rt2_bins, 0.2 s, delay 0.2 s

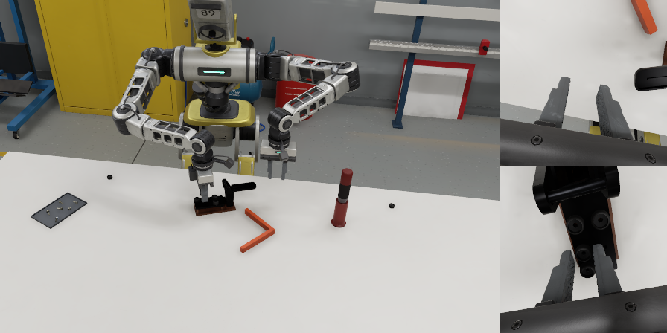R 468 -9 48, 0 -1 -100, 97 26 0, 23. L 429 227 112, 0 0 -100, -9 -100 0, 32. Base. Camera 1684 150 1055, -81 -1 -59, -3 100 2

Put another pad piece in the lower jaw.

0 124 117 135 128 128 132 202 128 128 128 128 128 128 181 128 128 128
